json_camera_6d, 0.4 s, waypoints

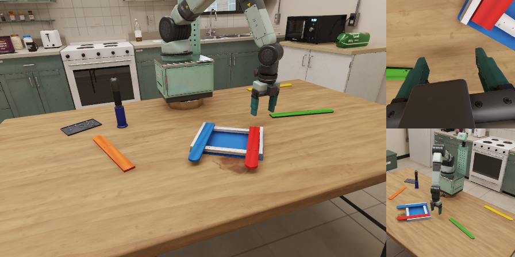R 283 -74 954, 1 87 49, -92 20 -33, 75. Camera 431, -4 -90 -43
{"arm": {"position": [0.283, -0.074, 0.954], "rotation": [0.383, 0.445, -0.809, -0.924, 0.195, -0.330], "gripper": 0.075}}

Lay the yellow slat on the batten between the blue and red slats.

{"arm": {"position": [0.333, -0.137, 1.072], "rotation": [0.660, 0.392, -0.640, -0.750, 0.309, -0.585], "gripper": 0.078}}
